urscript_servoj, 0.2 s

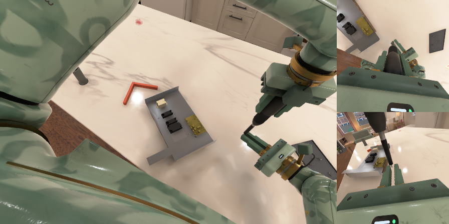R joints 1 19 -9 105 105 -63 123, 434 -103 110, 43 87 -23, 90 -44 0, 9. L joints 117 -8 -112 78 141 -86 112, 438 -93 267, -1 0 -100, 18 -98 0, 34. Torso joints 337. Base. Head 28 58. Camera 127 32 599, 47 25 -85, 47 -88 0
servoj([0.0139, 0.3377, -0.1540, 1.8300, 1.8258, -1.0927, 2.1547]) # right
rq_move(233) # right
servoj([2.0433, -0.1340, -1.9496, 1.3615, 2.4670, -1.4933, 1.9623]) # left
rq_move(175) # left
set_torso([0.337])
set_base([0.000, 0.000, 0.0000])
set_head([0.4902, 1.0109])

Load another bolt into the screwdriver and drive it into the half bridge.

servoj([0.0127, 0.3386, -0.1537, 1.8320, 1.8257, -1.0927, 2.1552]) # right
rq_move(232) # right
servoj([2.0574, -0.1253, -1.9409, 1.3679, 2.4807, -1.5072, 1.9609]) # left
rq_move(198) # left
set_base([0.000, 0.000, -0.0001])
set_head([0.4886, 1.0109])
